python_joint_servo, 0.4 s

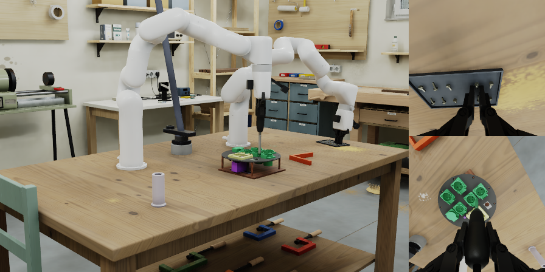R joints 62 11 -28 101 5 70 -16, 483 -18 251, 0 -1 -100, 75 -66 1, 31. L joints -11 42 -44 104 37 62 -3, 410 707 31, -7 -20 -98, 94 -34 1, 8. Camera 1681 -1496 498, -70 69 -18, 70 72 0
right.servo_j([1.077, 0.197, -0.483, 1.758, 0.095, 1.216, -0.286])
right.gripper.move(0.031)
left.servo_j([-0.195, 0.729, -0.773, 1.815, 0.644, 1.081, -0.051])
left.gripper.move(0.008)

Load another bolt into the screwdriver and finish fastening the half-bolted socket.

right.servo_j([1.077, 0.196, -0.483, 1.757, 0.094, 1.218, -0.285])
right.gripper.move(0.000)
left.servo_j([-0.194, 0.731, -0.771, 1.816, 0.645, 1.080, -0.050])
left.gripper.move(0.000)
